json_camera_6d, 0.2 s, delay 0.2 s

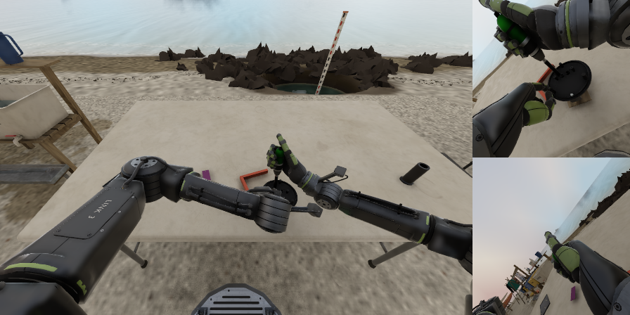R 83 -1 519, -99 -10 -12, 1 -80 59, 0, tips 66 95 79, 22 48 83, 5 39 75, -11 38 73, -28 43 74. L 89 176 551, 0 71 71, 0 71 -71, 0, tips 33 -78 94, 27 -112 121, 6 -41 64, -10 -38 59, -22 -38 55. Base. Head 0 45. Camera 587, 0 -71 -71
{"right": {"position": [0.083, -0.001, 0.519], "rotation": [0.157, -0.585, -0.795, 0.011, -0.804, 0.594], "gripper": 0.000, "thumb": [0.066, 0.095, 0.079], "index": [0.022, 0.048, 0.083], "middle": [0.005, 0.039, 0.075], "ring": [-0.011, 0.038, 0.073], "little": [-0.028, 0.043, 0.074]}, "left": {"position": [0.089, 0.176, 0.551], "rotation": [1.000, -0.001, -0.001, 0.000, 0.707, -0.707], "gripper": 0.000, "thumb": [0.033, -0.078, 0.094], "index": [0.027, -0.112, 0.121], "middle": [0.006, -0.041, 0.064], "ring": [-0.010, -0.038, 0.059], "little": [-0.022, -0.038, 0.055]}, "base": [0.000, 0.000, 0.000], "head": [0.001, 0.786]}

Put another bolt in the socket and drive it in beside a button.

{"right": {"position": [0.084, 0.002, 0.522], "rotation": [0.165, -0.586, -0.793, 0.016, -0.803, 0.596], "gripper": 0.000, "thumb": [0.064, 0.096, 0.080], "index": [0.022, 0.048, 0.082], "middle": [0.005, 0.040, 0.072], "ring": [-0.011, 0.038, 0.070], "little": [-0.028, 0.043, 0.072]}, "left": {"position": [0.091, 0.176, 0.551], "rotation": [1.000, 0.003, -0.006, -0.006, 0.706, -0.708], "gripper": 0.000, "thumb": [0.032, -0.078, 0.095], "index": [0.031, -0.108, 0.122], "middle": [0.006, -0.041, 0.064], "ring": [-0.010, -0.038, 0.058], "little": [-0.022, -0.038, 0.055]}, "base": [0.000, 0.000, 0.000], "head": [0.001, 0.786]}
